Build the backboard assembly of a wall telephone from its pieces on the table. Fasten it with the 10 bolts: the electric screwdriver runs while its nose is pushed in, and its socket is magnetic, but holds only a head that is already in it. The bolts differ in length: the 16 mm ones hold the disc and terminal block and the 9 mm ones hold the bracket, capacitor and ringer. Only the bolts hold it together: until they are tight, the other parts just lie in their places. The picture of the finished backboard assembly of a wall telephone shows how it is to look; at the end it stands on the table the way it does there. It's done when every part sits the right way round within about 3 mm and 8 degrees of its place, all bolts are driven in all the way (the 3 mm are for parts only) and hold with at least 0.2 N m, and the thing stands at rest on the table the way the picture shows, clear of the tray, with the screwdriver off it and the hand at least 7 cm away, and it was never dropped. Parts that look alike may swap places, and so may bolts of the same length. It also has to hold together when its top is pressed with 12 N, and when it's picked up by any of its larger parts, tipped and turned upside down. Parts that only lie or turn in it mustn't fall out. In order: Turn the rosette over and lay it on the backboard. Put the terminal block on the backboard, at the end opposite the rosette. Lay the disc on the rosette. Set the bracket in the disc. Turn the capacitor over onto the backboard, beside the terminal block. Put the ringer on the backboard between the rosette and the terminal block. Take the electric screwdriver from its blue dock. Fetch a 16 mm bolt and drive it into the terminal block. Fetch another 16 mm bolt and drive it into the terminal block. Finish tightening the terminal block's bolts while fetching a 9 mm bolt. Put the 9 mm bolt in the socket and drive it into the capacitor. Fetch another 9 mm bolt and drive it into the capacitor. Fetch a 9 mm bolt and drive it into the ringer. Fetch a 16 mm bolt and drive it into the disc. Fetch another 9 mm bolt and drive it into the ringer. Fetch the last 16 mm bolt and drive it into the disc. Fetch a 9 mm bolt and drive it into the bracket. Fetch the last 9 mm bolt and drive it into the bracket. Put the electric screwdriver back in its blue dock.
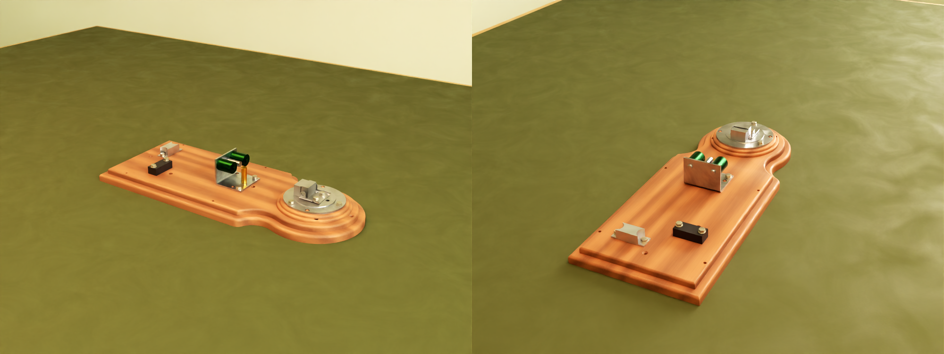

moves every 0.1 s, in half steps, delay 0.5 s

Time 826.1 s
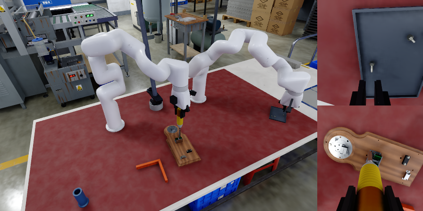C536 R520662447500600500560500420034e425573487 L699703493511598517416500555010e603596514

hold
hold
hold
hold
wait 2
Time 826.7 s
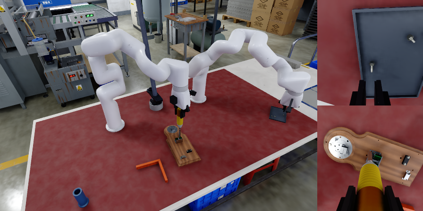C536 R520662447500600500560500420034e425573487 L699703493511598517416500555010e603596514

hold
hold
hold
hold
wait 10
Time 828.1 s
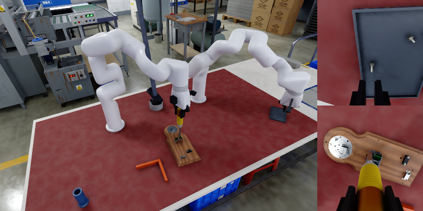C536 R520662447500600500560500420034e425573487 L699703493511598517416500555010e603596514

L500500500500500500505
R501498498 L497506498
R504500495 L494516495499498502500
R504502495 L492522494499498504500
R502502497 L497518498500500503497
R503502500 L500510500500500500500
L498514499
R499500502 L497510500500504500500
L496504502500512500500
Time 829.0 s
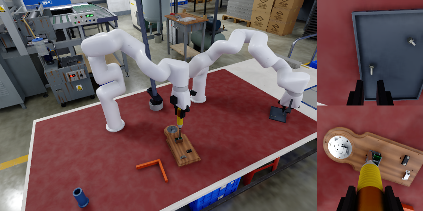C536 R521663447500600500560500420034e425573486 L698705492510598517416499554015e604597514

L496498505500520500500
L495500504500528500500
L495500504498534499500
L498498506500536500500
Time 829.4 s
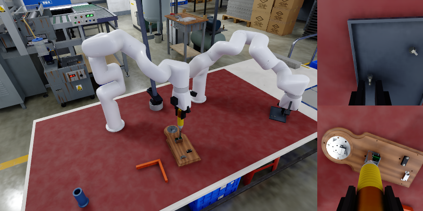C536 R521664447500600500560500420034e425573486 L698708492509598517416499554011e605598513

L498500506500532500500
L497500500500526500503
L499496504500516500503
L499486502500506500503
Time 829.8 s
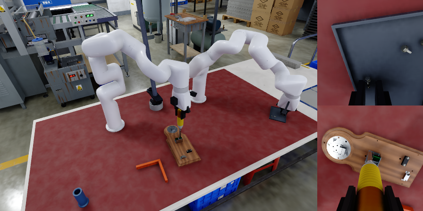C536 R521664447500600500560500420034e425573486 L697708493512598515427499568011e604595516

L503478500500496497494
L503480502500488497500
L504486505501484496500
L505486504501486496500
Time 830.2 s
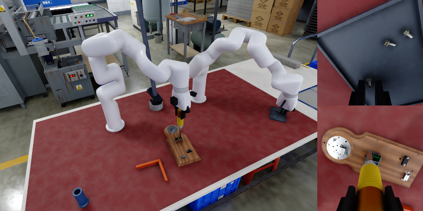C536 R521664447500600500560500420034e425573486 L696708494515598513443498582014e604593518

L501492498501492498500
hold
hold
hold
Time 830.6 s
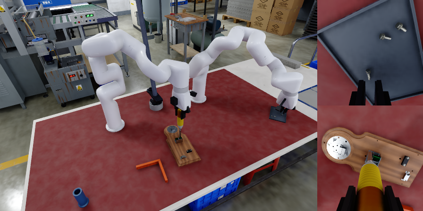C536 R521664447500600500560500420034e425573486 L697704495517598513439500580008e602592519

L500500500
Le521492539
hold
hold
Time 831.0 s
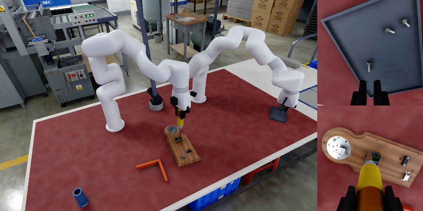C536 R521664447500600500560500420034e425573486 L697703495517597514435500576008e601592518

R500498500
hold
hold
hold
